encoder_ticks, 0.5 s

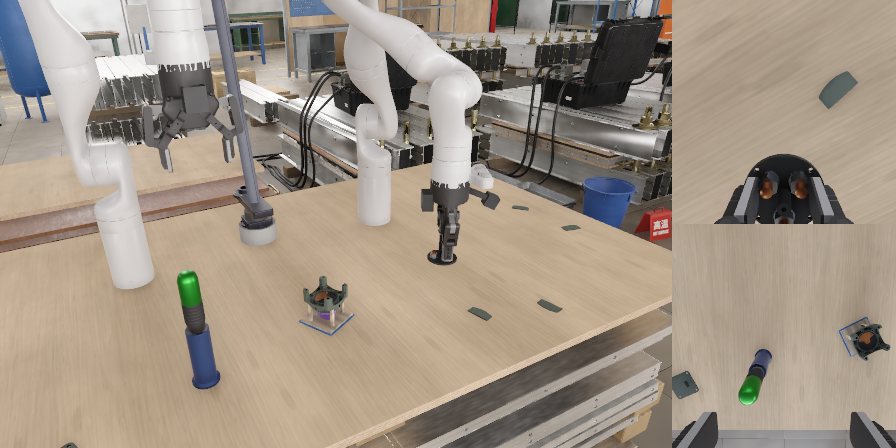R joints -12 13 -41 84 8 87 151, 415 -198 372, 0 0 -100, 0 100 0, 85. L joints 45 36 52 109 -35 53 -36, 473 257 124, 1 0 -100, 87 -50 0, 36. Camera 1184 -330 605, -82 39 -43, 45 89 -3
1909,2191,1576,3001,2143,3036,3766,85,2561,2456,2643,3285,1648,2651,1639,36

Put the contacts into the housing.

1907,2190,1576,3003,2142,3034,3768,85,2832,2602,2908,3253,1469,2834,1309,26
